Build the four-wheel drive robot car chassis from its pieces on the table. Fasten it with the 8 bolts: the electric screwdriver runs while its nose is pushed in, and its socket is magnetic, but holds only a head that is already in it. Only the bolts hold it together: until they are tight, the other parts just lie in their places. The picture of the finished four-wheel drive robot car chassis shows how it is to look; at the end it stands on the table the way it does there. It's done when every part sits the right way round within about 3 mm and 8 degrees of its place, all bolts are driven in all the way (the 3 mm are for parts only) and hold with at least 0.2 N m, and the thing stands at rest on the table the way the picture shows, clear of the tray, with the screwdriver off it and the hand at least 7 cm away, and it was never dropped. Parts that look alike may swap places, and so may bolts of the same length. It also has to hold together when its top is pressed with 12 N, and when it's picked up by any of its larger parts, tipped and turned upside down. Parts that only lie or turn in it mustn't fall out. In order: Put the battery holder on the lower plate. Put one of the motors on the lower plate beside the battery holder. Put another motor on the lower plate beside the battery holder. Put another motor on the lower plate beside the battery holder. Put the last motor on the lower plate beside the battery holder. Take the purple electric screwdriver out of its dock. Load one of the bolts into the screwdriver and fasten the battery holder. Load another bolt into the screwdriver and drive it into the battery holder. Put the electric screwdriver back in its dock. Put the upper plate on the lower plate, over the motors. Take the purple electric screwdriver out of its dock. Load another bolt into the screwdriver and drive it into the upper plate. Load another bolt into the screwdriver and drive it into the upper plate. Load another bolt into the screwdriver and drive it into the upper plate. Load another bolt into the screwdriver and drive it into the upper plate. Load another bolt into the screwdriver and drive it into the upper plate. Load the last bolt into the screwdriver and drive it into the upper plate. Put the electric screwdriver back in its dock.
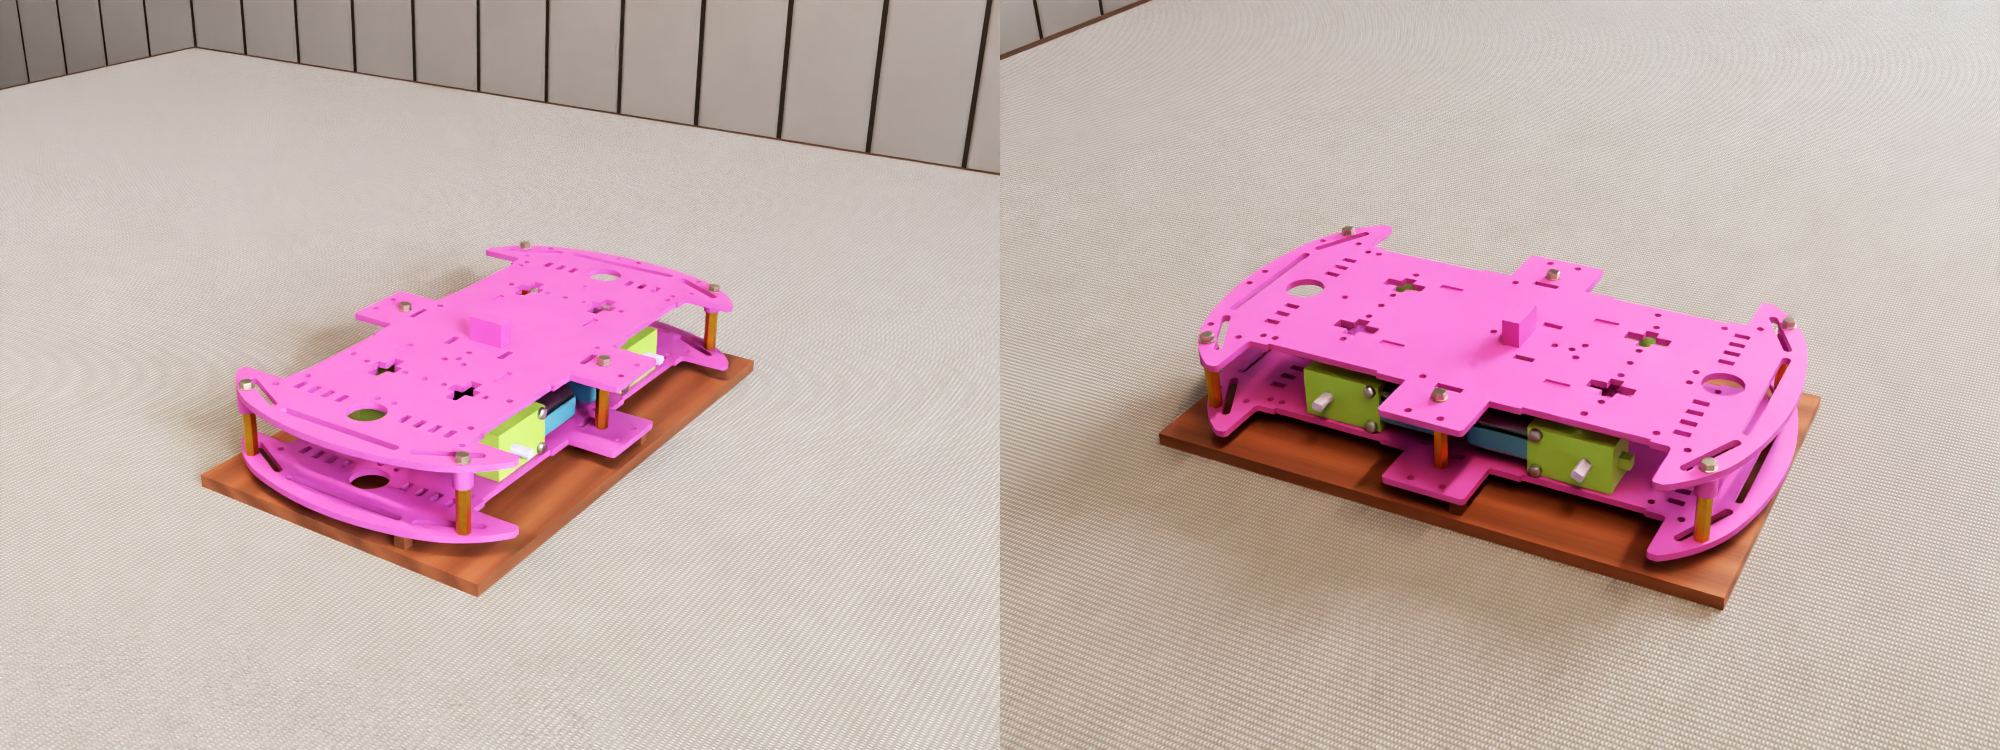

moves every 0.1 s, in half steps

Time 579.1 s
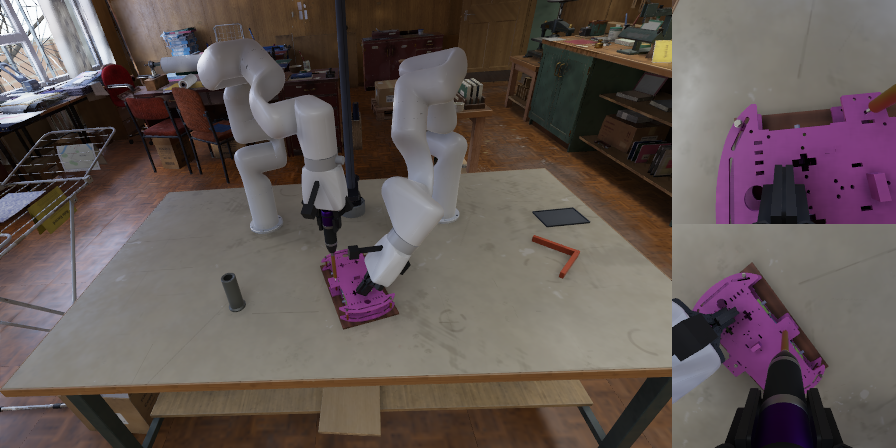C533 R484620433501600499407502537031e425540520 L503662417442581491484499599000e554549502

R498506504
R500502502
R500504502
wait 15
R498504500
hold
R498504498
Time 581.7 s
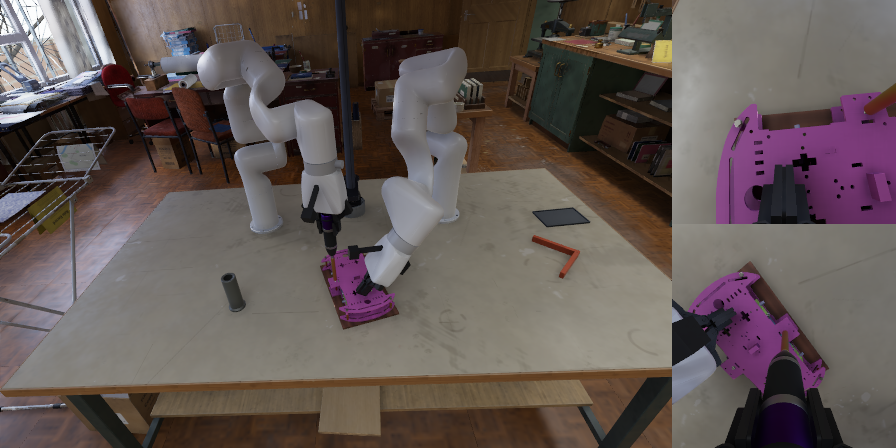C533 R484622433502600499407502537031e425540520 L503662417442581491484499599000e554549502

hold
R500500502
hold
hold
hold
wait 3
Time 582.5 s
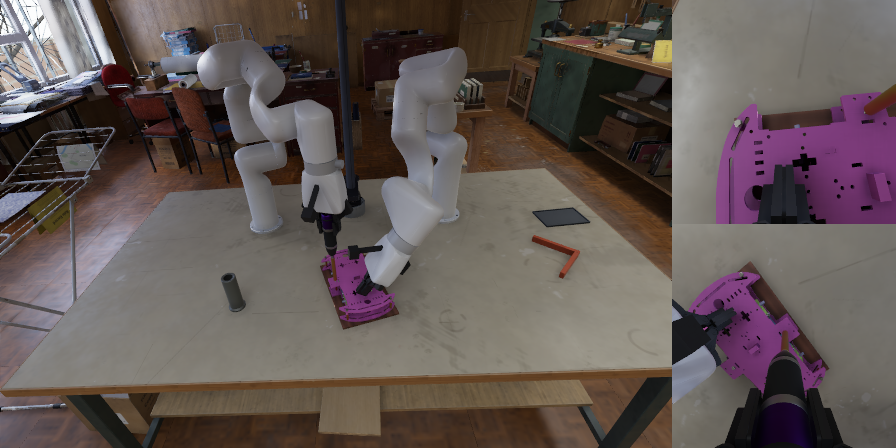C533 R484622433502600499407502537031e425540520 L503662417442581491484499599000e554549502

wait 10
R500502500
R500504500
R500506500
R500508502
R500510502
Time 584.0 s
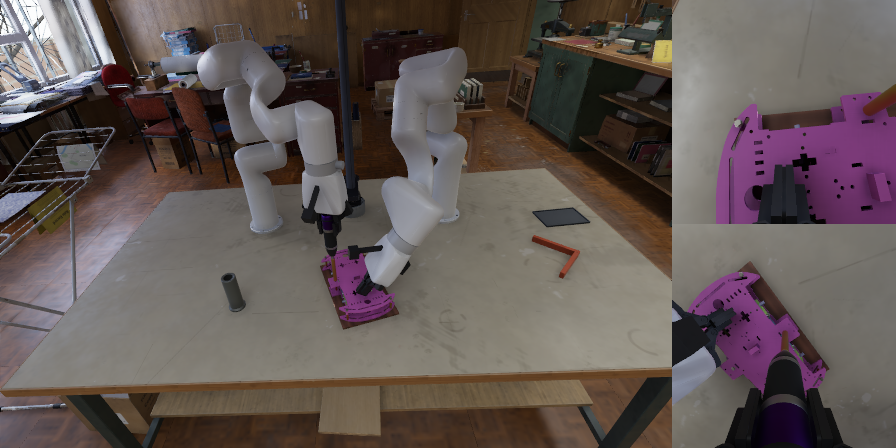C533 R484623433502600499407502537031e425540520 L503662417442581491484499599000e554549502

R500510502
hold
R500510502
hold
hold
R498510502
